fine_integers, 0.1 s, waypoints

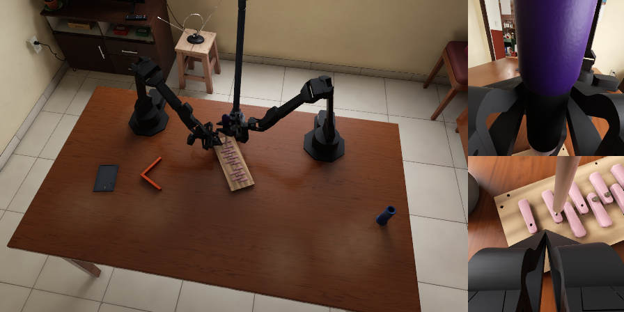R 166 -52 29, -11 59 -80, 98 19 1, 0. L 181 -48 188, 22 -97 1, -97 -22 0, 29. Camera 1114 200 1395, -54 -10 -83, -18 98 -1
16586,-5228,2886,-16548,-20052,-5555,0,18065,-4798,18772,13669,-10875,13775,2936

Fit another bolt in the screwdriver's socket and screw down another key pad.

16586,-5228,2886,-16499,-20177,-5503,0,18028,-4770,18460,13661,-10939,13787,1955
